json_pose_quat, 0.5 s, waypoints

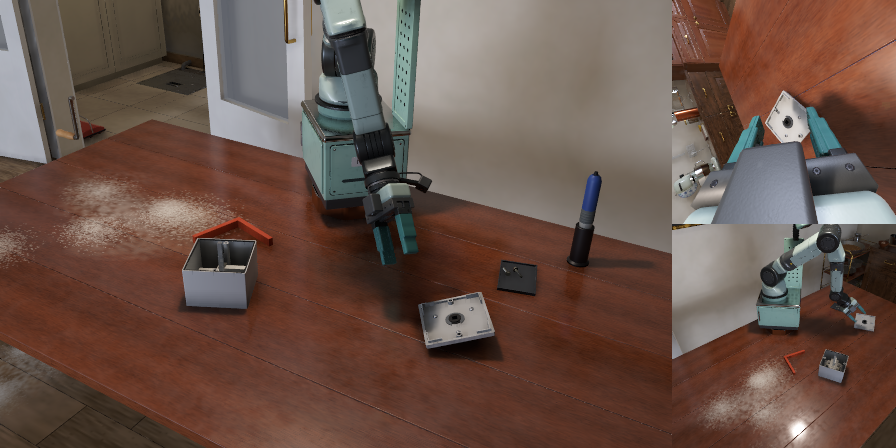R 37 486 144, -3 72 -70, 33 -65 -68, 62. Camera 419 1519 820, -21 -85 -49, -97 24 1
{"arm": {"position": [0.037, 0.486, 0.144], "rotation": [0.386, -0.907, -0.159, -0.052], "gripper": 0.062}}

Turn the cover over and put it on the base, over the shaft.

{"arm": {"position": [-0.062, 0.475, 0.126], "rotation": [0.458, -0.877, 0.143, -0.013]}}
